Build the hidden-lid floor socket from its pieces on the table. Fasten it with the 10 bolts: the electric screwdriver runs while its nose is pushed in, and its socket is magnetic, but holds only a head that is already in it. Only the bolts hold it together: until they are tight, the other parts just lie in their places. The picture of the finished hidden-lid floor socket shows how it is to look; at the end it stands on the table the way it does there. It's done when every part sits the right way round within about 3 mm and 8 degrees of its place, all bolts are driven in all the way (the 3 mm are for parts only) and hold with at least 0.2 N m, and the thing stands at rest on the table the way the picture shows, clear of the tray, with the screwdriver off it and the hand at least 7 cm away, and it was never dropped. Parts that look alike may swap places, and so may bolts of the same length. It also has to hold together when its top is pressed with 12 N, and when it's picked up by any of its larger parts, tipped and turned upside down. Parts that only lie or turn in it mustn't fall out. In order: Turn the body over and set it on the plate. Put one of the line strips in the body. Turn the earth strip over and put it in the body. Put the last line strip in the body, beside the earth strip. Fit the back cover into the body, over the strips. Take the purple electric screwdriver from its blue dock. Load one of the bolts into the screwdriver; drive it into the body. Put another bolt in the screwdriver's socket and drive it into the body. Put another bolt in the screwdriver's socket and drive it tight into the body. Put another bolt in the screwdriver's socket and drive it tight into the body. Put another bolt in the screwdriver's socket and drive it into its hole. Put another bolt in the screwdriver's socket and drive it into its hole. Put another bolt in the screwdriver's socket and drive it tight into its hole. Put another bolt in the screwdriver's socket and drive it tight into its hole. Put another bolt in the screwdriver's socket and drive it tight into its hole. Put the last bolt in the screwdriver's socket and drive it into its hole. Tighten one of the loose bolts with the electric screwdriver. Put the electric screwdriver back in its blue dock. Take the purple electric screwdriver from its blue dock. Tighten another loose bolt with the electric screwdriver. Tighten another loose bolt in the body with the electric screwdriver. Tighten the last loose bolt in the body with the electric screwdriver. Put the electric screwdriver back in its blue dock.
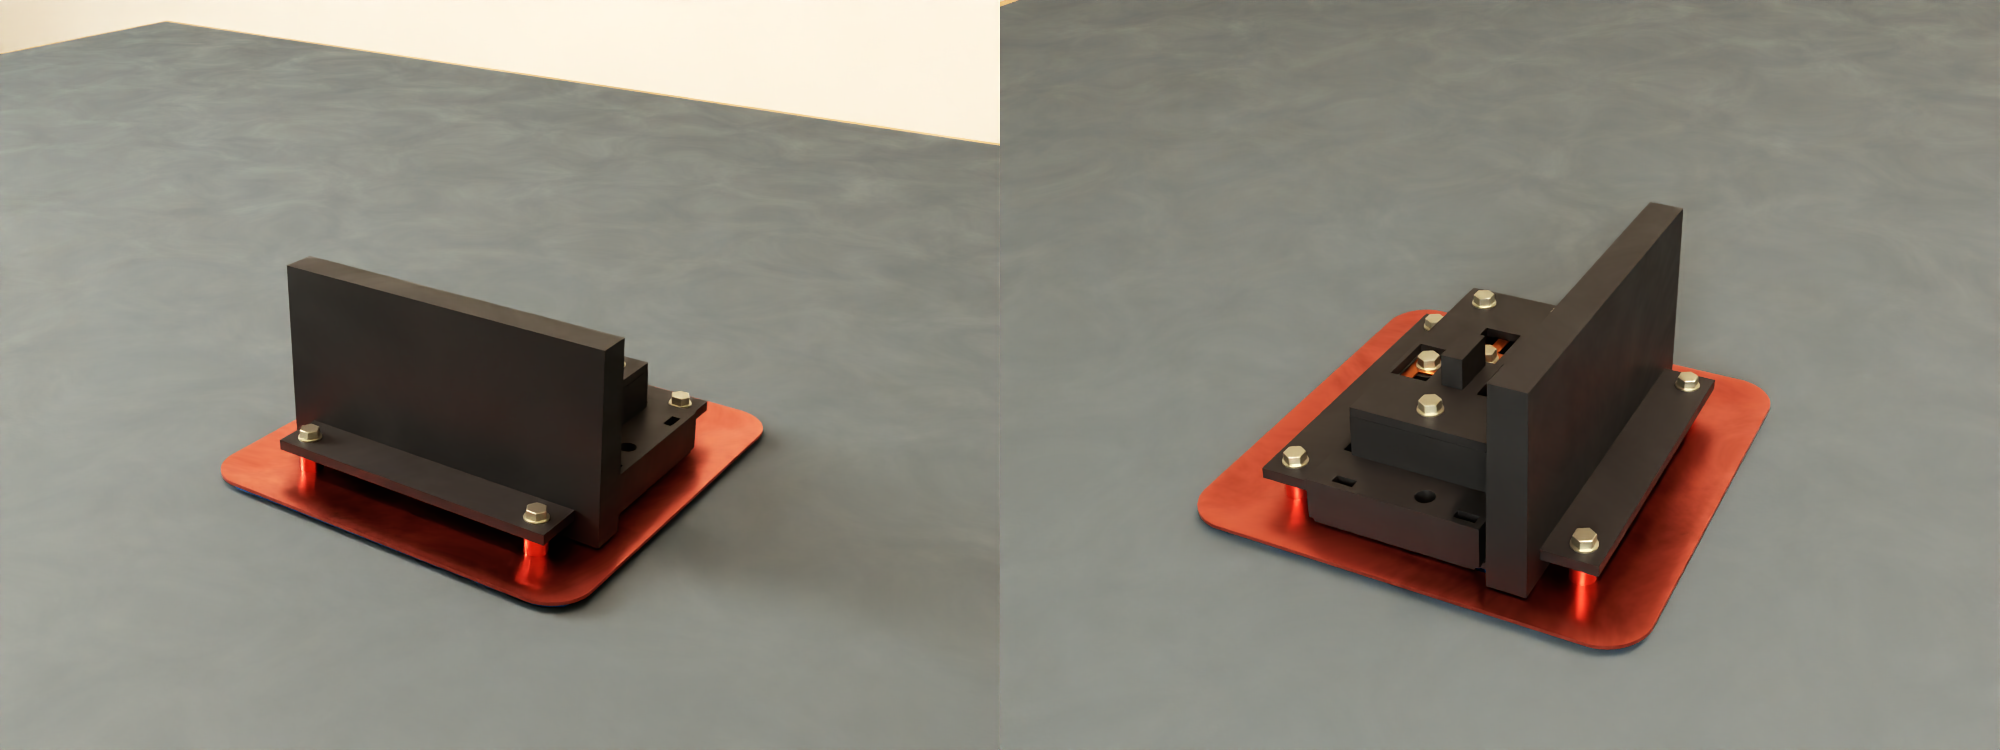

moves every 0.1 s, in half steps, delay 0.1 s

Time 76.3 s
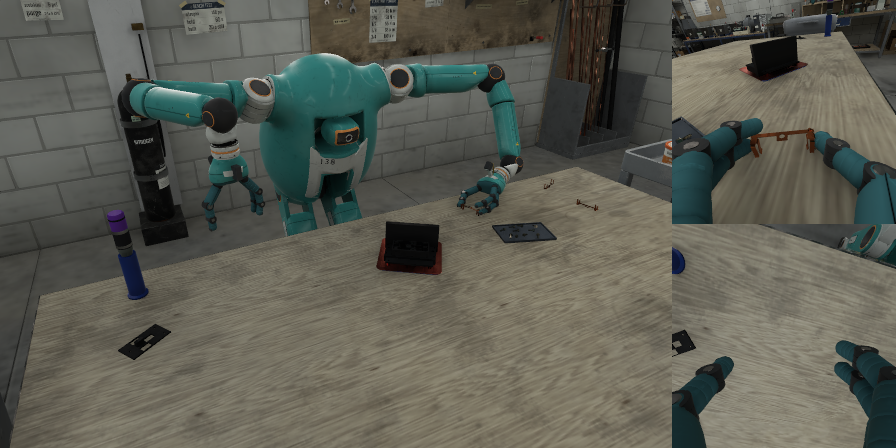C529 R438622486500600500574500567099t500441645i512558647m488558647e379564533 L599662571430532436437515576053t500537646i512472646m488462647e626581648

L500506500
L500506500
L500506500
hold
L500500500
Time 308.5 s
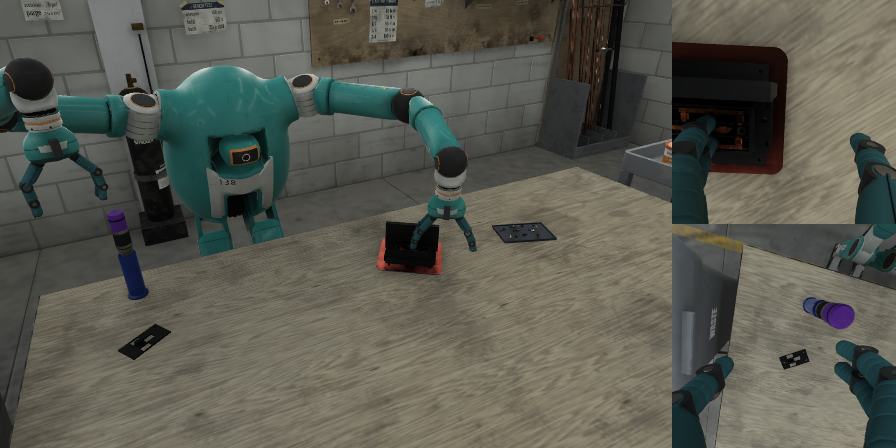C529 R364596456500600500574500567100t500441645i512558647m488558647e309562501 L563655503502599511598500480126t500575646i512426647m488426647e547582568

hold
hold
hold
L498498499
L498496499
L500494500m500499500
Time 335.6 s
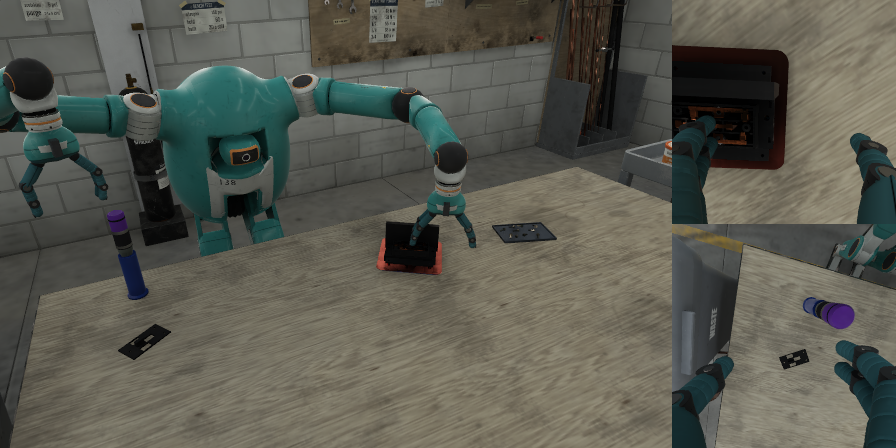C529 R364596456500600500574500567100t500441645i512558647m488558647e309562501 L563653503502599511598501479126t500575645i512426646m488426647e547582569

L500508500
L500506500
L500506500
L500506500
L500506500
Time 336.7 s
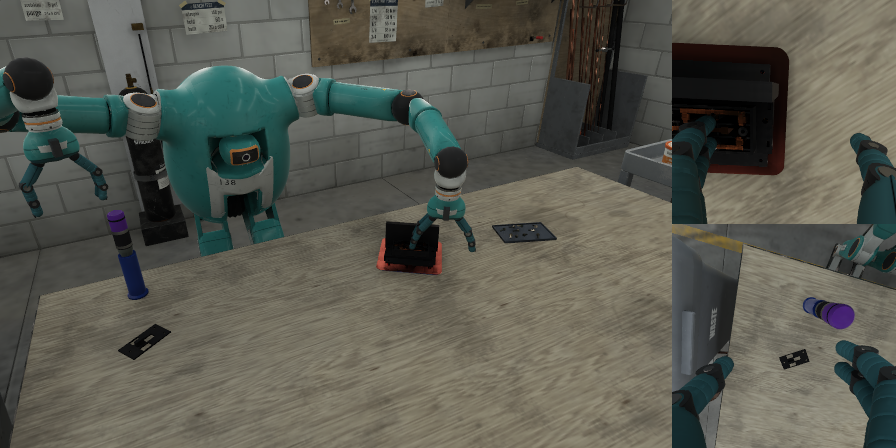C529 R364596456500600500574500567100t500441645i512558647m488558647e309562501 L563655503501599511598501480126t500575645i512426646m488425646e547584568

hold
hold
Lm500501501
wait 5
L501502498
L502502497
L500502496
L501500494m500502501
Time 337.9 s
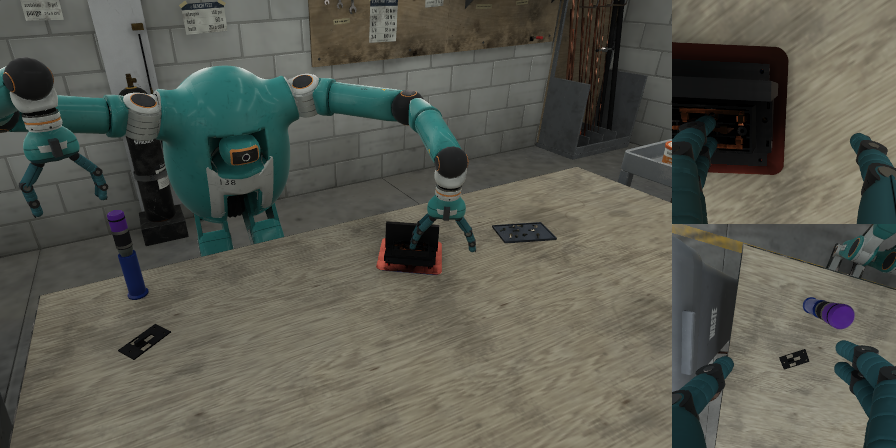C529 R364596456500600500574500567100t500441645i512558647m488558647e309562501 L563656503501599511598501479126t500575645i512426646m488425647e547584568

hold
L502502497
hold
L501504498
L501504498
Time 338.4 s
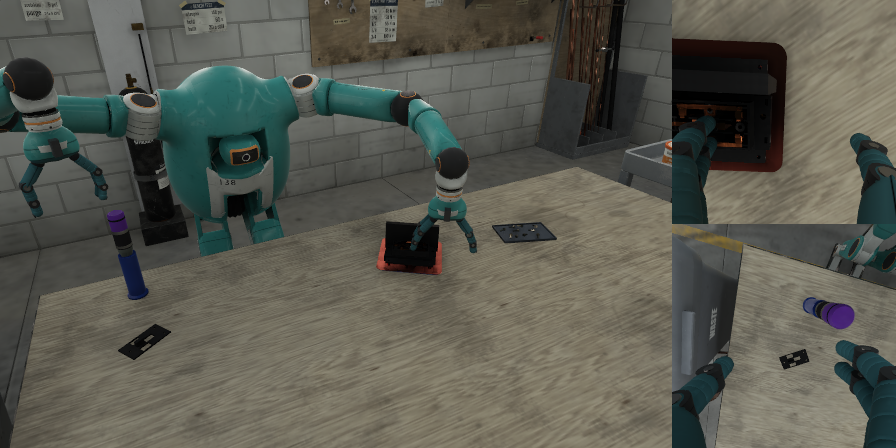C529 R364596456500600500574500567100t500441645i512558647m488558647e309562501 L563656502501599511598501479126t500575645i512426646m488425647e546584567

Lm500503501
L500502500
L502502501m500504501
L501502503
hold
L501500503m500504501
L502498501
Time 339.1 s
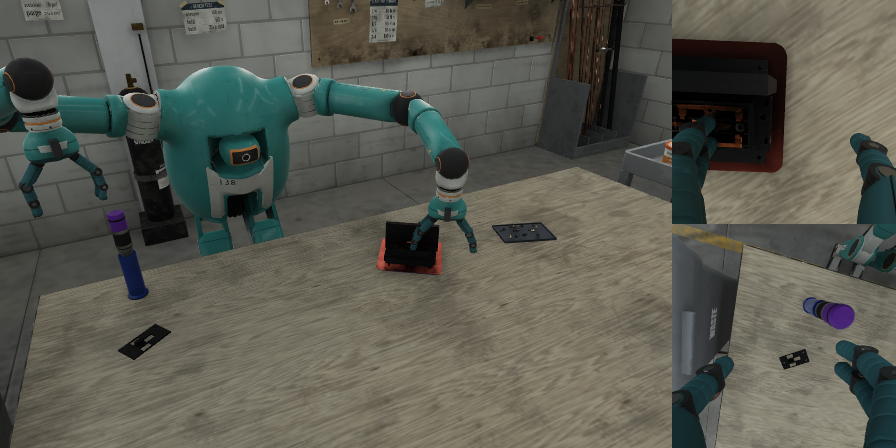C529 R364596456500600500574500567100t500441645i512558647m488558647e309562501 L563656502501599511598501479126t500575645i512426646m488426646e546584567

L503496499
L501492498m500502501
L498490499m500500501
L497488501m500498500
L499490502m500498499
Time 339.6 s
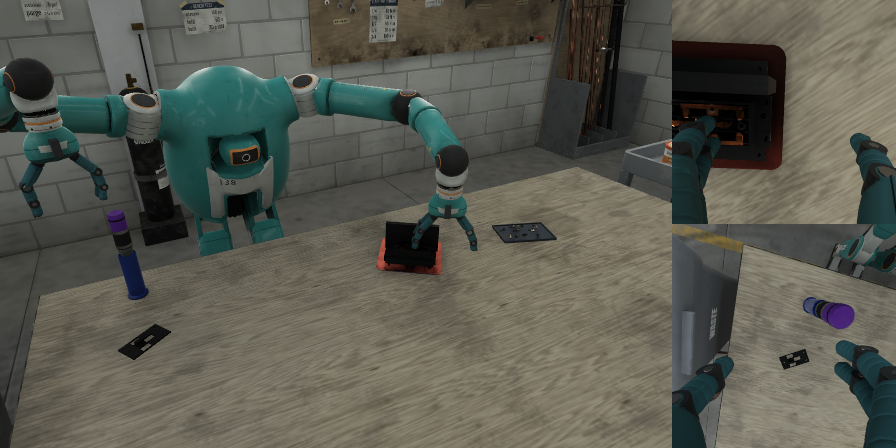C529 R364596456500600500574500567100t500441645i512558647m488558647e309562501 L563653502502599511598501479126t500575645i512426646m488428647e547583568

L500496500m500498499
hold
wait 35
L500498500t500495500i500505500m500504500
L500494500t500487500i500513500m500512500
L498488499m500512500
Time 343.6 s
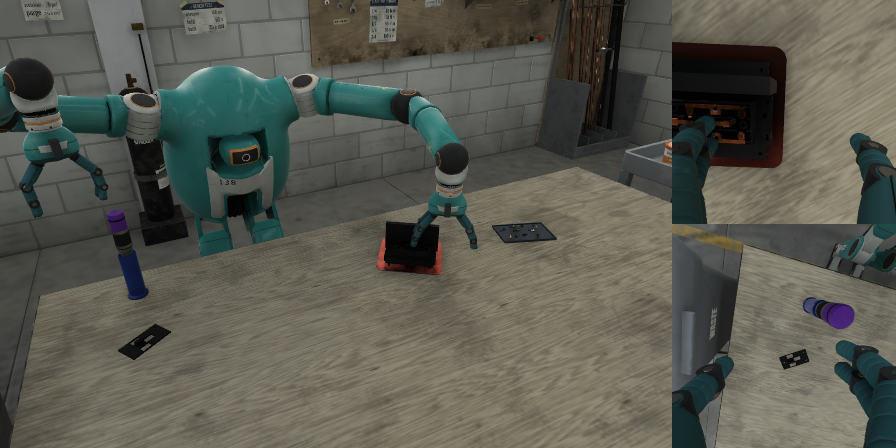C529 R364596456500600500574500567100t500441645i512558647m488558647e309562501 L563653502502599511598501479126t500574645i512427646m488427647e547583568

L492480498t500490500i500512500m500511500
L482472495t500493500i500512500m500511500
L470470492t500495500i500505500m500511500
L460470489t500495500i500505500m500504500
L450474483t500494500i500503500m500504500
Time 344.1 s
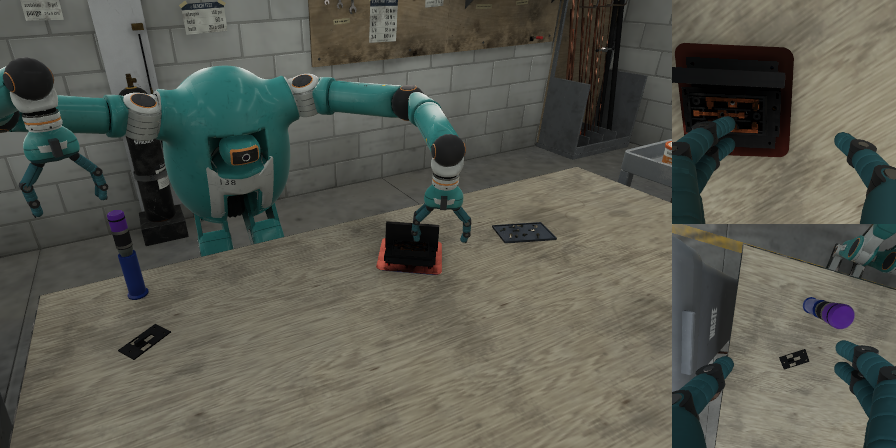C529 R364596456500600500574500567100t500441645i512558647m488558647e309562501 L558646501502599511598501479094t500557646i512446647m488447647e547579568

L445478480t500501500i500504500m500503500
L446484481t500489501i500514500m500513500
L453486485500500500500t500474499i500524499m500524499
L465488489t500464495i500527497m500528497
L476492493t500505499i500491500m500492500
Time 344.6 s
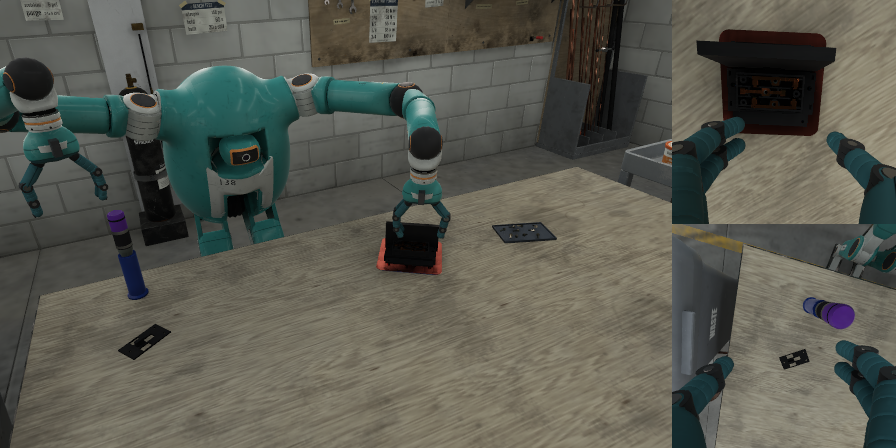C529 R364596456500600500574500567100t500441645i512558647m488558647e309562501 L546641496502599511598500479071t500546646i512458647m488458647e545578564

L489494496t500518500
Lm500479501
hold
hold
hold
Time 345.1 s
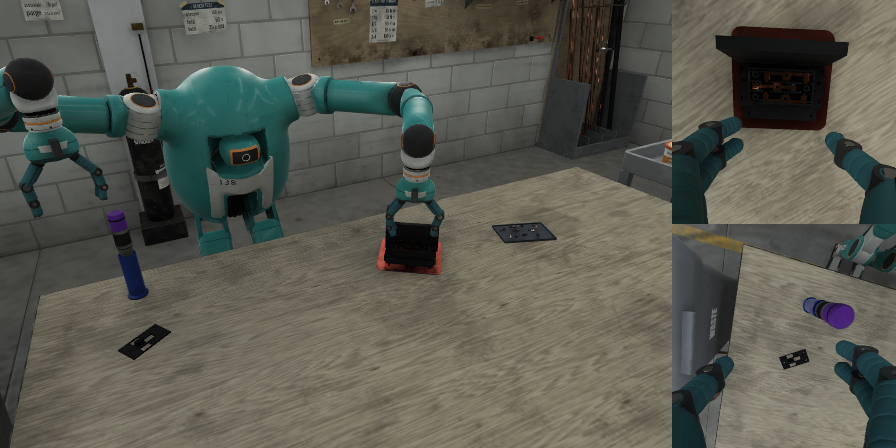C529 R364596456500600500574500567100t500441645i512558647m488558647e309562501 L543640495502599511598500479082t500550645i512451647m488451647e544577563

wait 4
L497500501
hold
L500500500
hold
hold
hold
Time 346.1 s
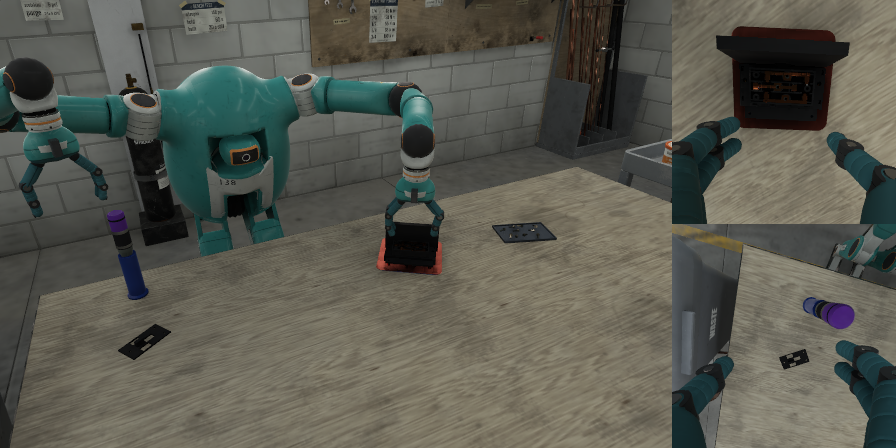C529 R364596456500600500574500567100t500441645i512558647m488558647e309562501 L542640495502599511598500479084t500551645i512450647m488450647e544577563

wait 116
Rt500503500i500498500m500498500
R500494500500502500500t500513500i500490500m500490500 L502494501
R500488500500504500500t500514500i500488500m500488500 L502484501
R504486498500512500500t500510500i500488500m500488500 L502474513
R507488492500526500500i500488500m500488500 L503468527497500501500
R511500488500540500500t500502500i500488500m500488500 L508466543496500500500
R515518486502554501500t500503500i500488500m500488500 L508466560495500502500
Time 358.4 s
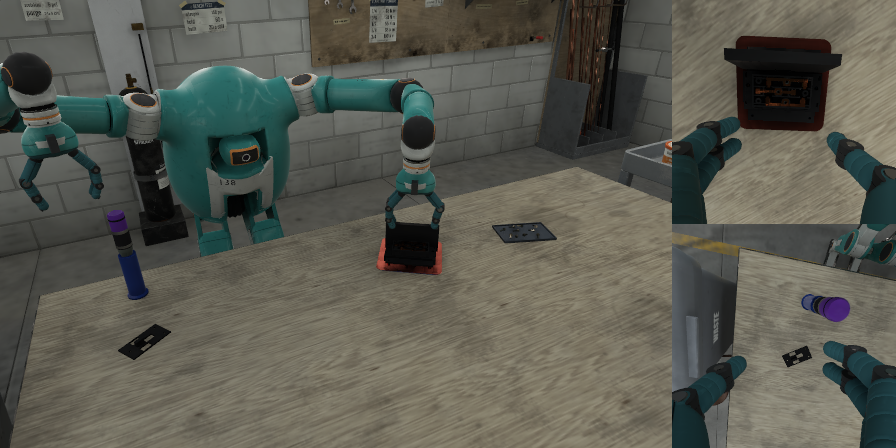C529 R365593455500600500584500555071t500454645i512542647m488543647e312562499 L543634499502600510598500479084t500551645i512450647m488450647e548573570

R518532485502564501500t500506500i500488500m500488500 L511470575495500502500
R522540485500566500500t500508500i500495500m500495500 L515472587495500502500
R521544484499568502500t500512500i500495500m500495500 L515476591494500503500
R520546481499568502500t500508500i500499500m500499500 L512480592494500503500
R520544481500568500500t500509498i500491498m500490498 L509484581495500502500
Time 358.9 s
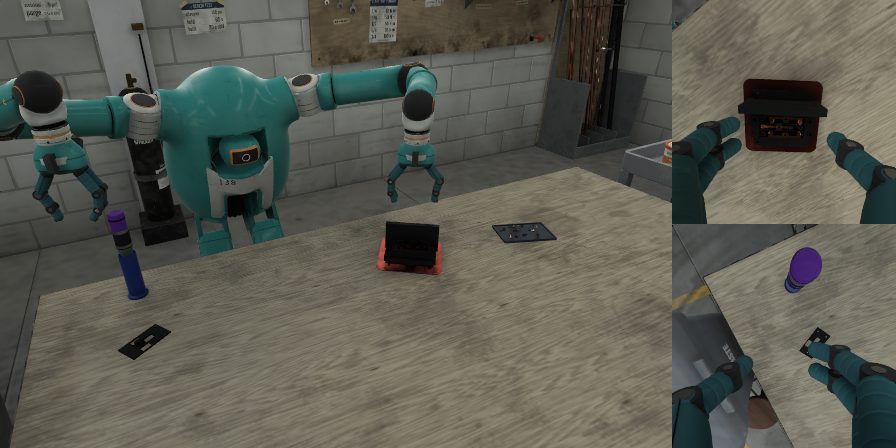C529 R370603451499600500600501497049t500465646i512531647m488531647e315566494 L546626522501600503598500479084t500551645i512450647m488450647e553566597

R519542483500568500500t500520494i500481495m500480495e512510486 L507486568496500502500
R519542483499568502500t500531488i500473491m500473491 L506488550496500502500
R522544482499568502500t500497502i500504502m500505502 L506492531
R522546482500570500500t500488505i500513504 L503498515
R522544482500568500500
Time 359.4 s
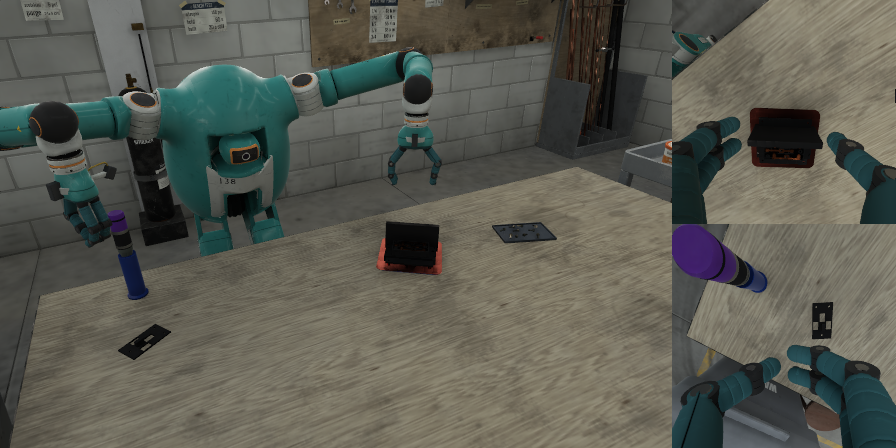C529 R375614446499600501581502442005t500489639i512511641m488511641e319570491 L548623536500600499598500479084t500551645i512450647m488450647e552561611

R521544480499568502500m500508501
R522544478499568502500e523516483 L500500500
R523546476499570502500
R523544479499568502500
R522546482499568502500
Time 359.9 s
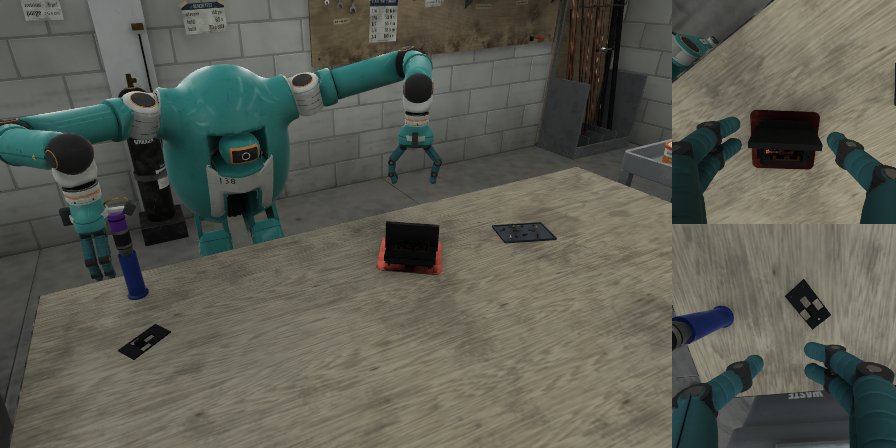C529 R382626440499600502529502404040t500471646i512528647m488528646e325575486 L548623536500600500598500479084t500551645i512450647m488450647e552561611

R521542484497568501500
R521544484499568502500
R519546483499568502500e524518486
R520546481499568502500
R522542482499568502500
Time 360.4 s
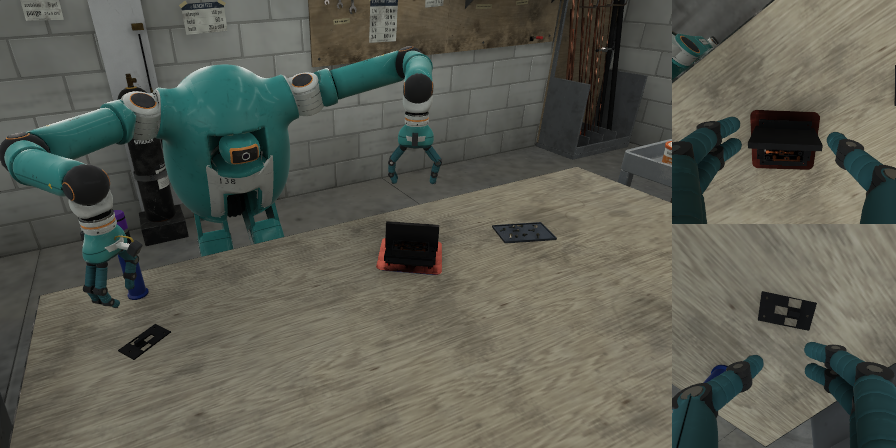C529 R387639436498600502465502406040t500471646i512528647m488528646e332581483 L548623536500600500598500479084t500551645i512450647m488450647e552561611

R519540488497560501500
R512542491499550502500
R507534492499534502500
R503528495499520502500
R502518497
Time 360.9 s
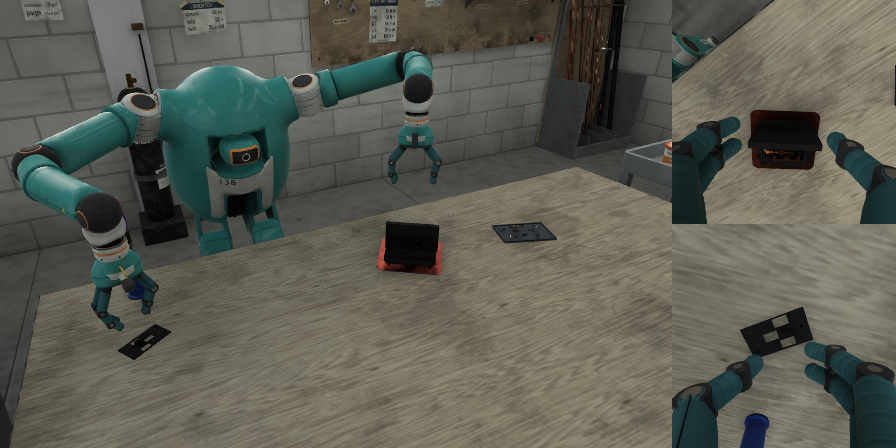C529 R391650432498600503423500436040t500471646i512528647m488528646e337588480 L548623536500600500598500479084t500551645i512450647m488450647e552562611

R502508497500502500500
hold
hold
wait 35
R500502500t500505500i500495500m500495500
R500506500
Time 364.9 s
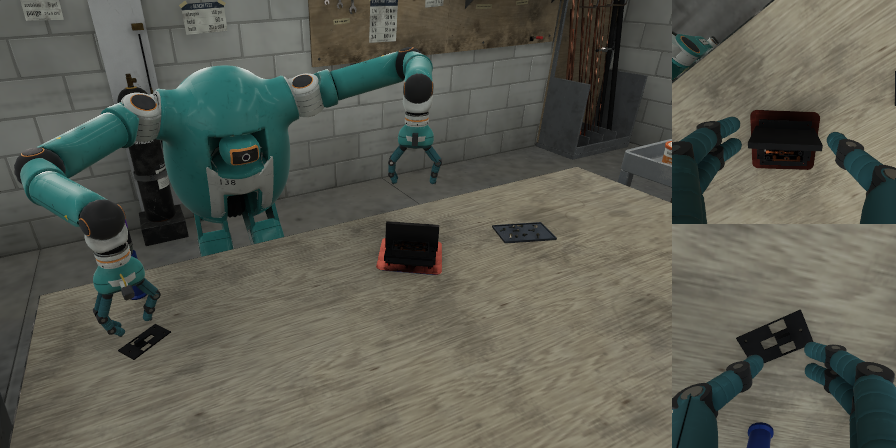C529 R392653431497600503421500439040t500471646i512528647m488528646e338589480 L548623536500600500598500479084t500551645i512450647m488450647e552562611

R498514499t500505500i500495500
R498524499t500505500i500495500m500495500
R498532499t500504500i500496500m500495500
R498530499t500504499m500498500
R500526500t500511497i500492498m500493498
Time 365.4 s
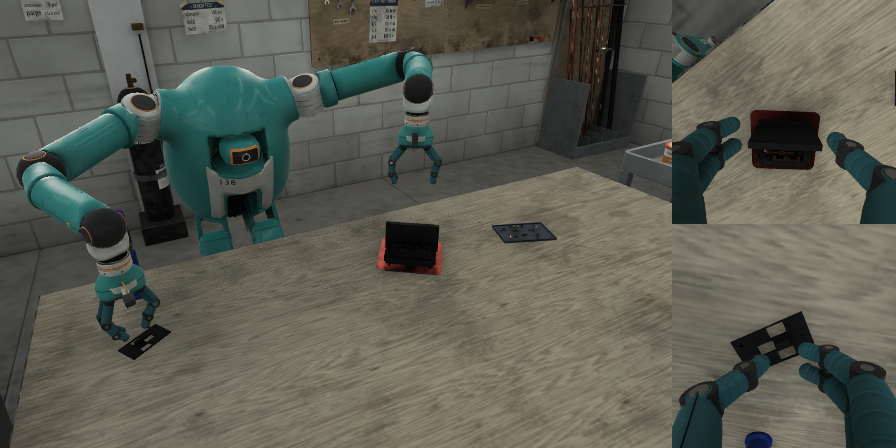C529 R391658431497600503421500439025t500479646i512521647m488521646e339592480 L548623536500600500598500479084t500551645i512450647m488450647e552562611

R499520502t500517493i500487496m500488496
R497514501t500515494m500488496
R500508500t500493503i500504502m500503502
R501506498t500486505i500508503
Rt500484505i500510503
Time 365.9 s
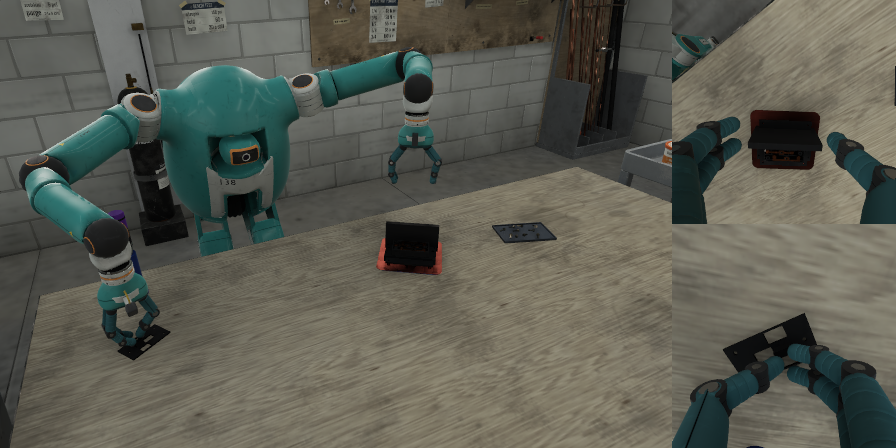C529 R391662431498600503421500439003t500491641i512512644m488511643e339593480 L548623536500600500598500479084t500551645i512450647m488450647e552562611

Rt500488503m500504501
Rt500498500i500502500
Rt500503500i500499500
R500500500
hold
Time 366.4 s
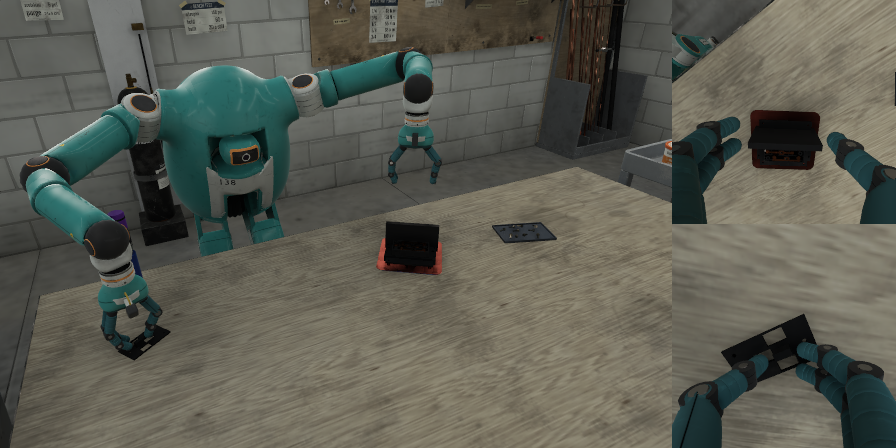C529 R391663431497600503421500439025t500478646i512520647m488519647e339594480 L548623536500600500598500479084t500551645i512450647m488450647e552562611

Rt500503500i500498500m500498500
Rt500506500i500494500m500495500
Rt500506500
Rt500506500i500494500m500495500
Rt500503499i500498499m500498499
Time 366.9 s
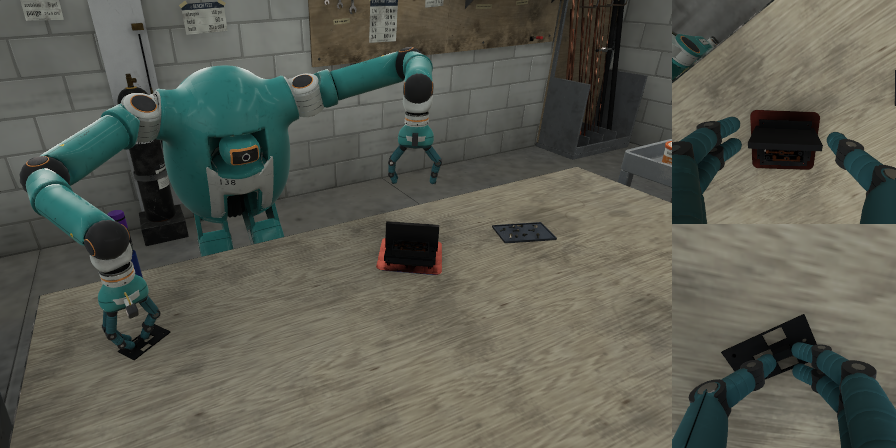C529 R391663431497600503421500439013t500484646i512515647m488515647e339594480 L548623536500600500598500479084t500551645i512450647m488450647e552562611

Rt500505498i500496499m500497499
Ri500497498
Rt500505498i500494498m500497499
hold
hold
hold
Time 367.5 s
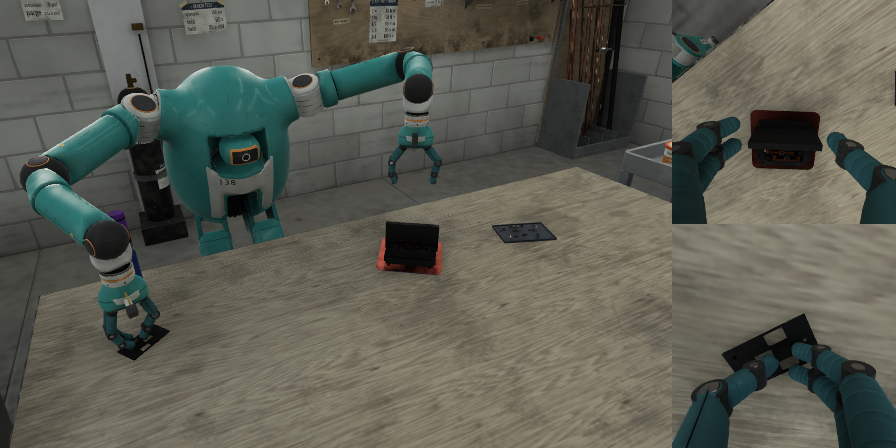C529 R391663431497600503421500439010t500486645i512515647m488511645e339594480 L548623536500600500598500479084t500551645i512450647m488450647e552562611

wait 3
R502498501
R502490501
R502482501
R500474500e497482498
R500468500
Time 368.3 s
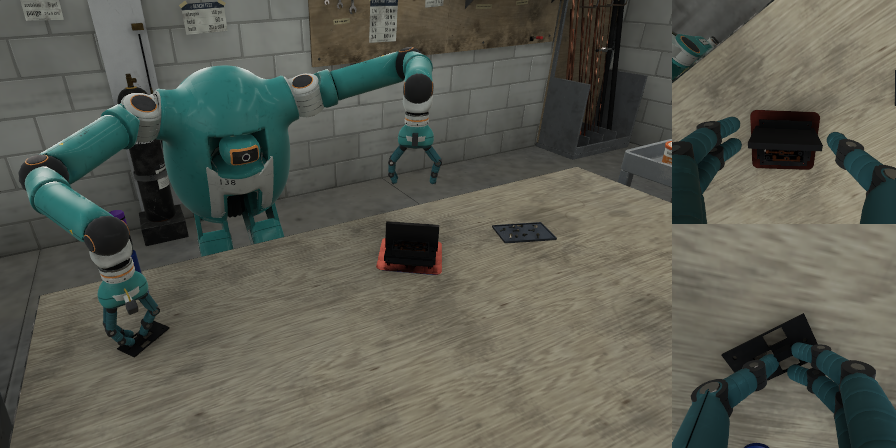C529 R392659431498600503421500439010t500486645i512515647m488510645e339592480 L548623536500600500598500479084t500551645i512450647m488450647e552562611

R498470499
R501478498 L500500500
R500488500
hold
hold
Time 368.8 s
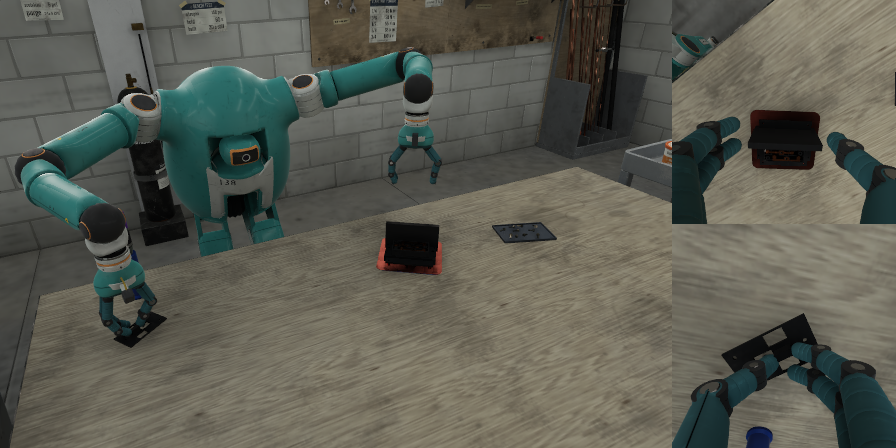C529 R392654431498600503421500439010t500486645i512515647m488510645e338589480 L548623536500600500598500479084t500551645i512450647m488450647e552562611

hold
hold
hold
hold
hold
hold
hold
hold
hold
hold
Rt500504499
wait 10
R503496502498498499500
R511488504498494499500
